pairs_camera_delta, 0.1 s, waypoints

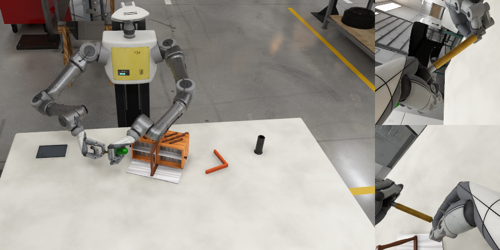R -399 129 1755, 92 29 25, -23 95 -22, 0, tips 19 46 123, 19 57 124, 7 47 75, -11 44 67. L -327 186 1648, -9 99 -7, 88 12 47, 0, tips 23 -65 115, 22 -42 71, 6 -40 72, -10 -39 64. Base. Camera 1333, 5 -80 -60

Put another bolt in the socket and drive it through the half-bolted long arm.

R: position x=-1 y=-1 z=-1 rotation rx=+4.1 ry=-0.4 rz=-5.8 thumb thumb_x=+0 thumb_y=+3 thumb_z=-1 index index_x=+0 index_y=-1 index_z=+0 middle middle_x=+0 middle_y=+0 middle_z=+0 ring ring_x=+0 ring_y=+0 ring_z=+0 | L: position x=+0 y=-1 z=+0 rotation rx=+0.2 ry=-0.2 rz=-0.5 thumb thumb_x=+2 thumb_y=-6 thumb_z=-5 index index_x=+1 index_y=-8 index_z=-9 middle middle_x=+0 middle_y=-10 middle_z=-9 ring ring_x=-1 ring_y=-7 ring_z=-7 | base forward=+0 left=+0 turn_left=+0.0
